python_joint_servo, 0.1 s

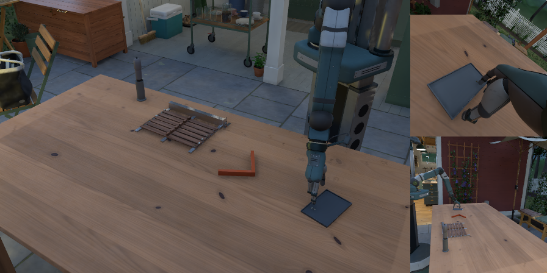R joints -44 59 103 -14 19, 445 403 35, -18 10 -98, 87 47 -11, 51, tips 15 1 124, 15 91 124, 7 43 75. Torso joints 711. Base. Camera 1239 1015 880, -43 -71 -55, -85 52 -1
arm.servo_j([-0.763, 1.036, 1.792, -0.242, 0.333])
arm.gripper.move(0.051)
arm.move_thumb(0.015, 0.001, 0.124)
arm.move_index(0.015, 0.091, 0.124)
arm.move_middle(0.007, 0.043, 0.075)
torso.move(0.711)
base.move(0.000, 0.000, 0.000)

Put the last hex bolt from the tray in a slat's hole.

arm.servo_j([-0.739, 1.067, 1.743, -0.291, 0.305])
arm.gripper.move(0.033)
arm.move_thumb(0.015, 0.014, 0.109)
arm.move_index(0.016, 0.078, 0.107)
arm.move_middle(0.007, 0.043, 0.074)
